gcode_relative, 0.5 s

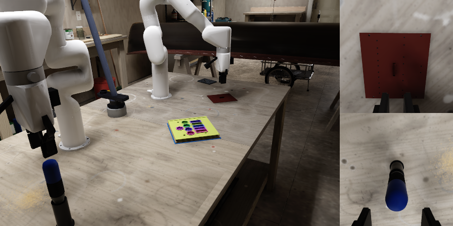R 399 -650 258, 1 0 -100, -99 17 -1, 56. L 403 453 123, 1 1 -100, -68 73 0, 16. Camera 950 -951 555, -50 77 -39, 85 53 -4

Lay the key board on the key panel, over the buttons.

T2 G91 G1 X0.2 Y-3.3 Z-65.9 A-0.6 B0.2 C0.1 S16.3
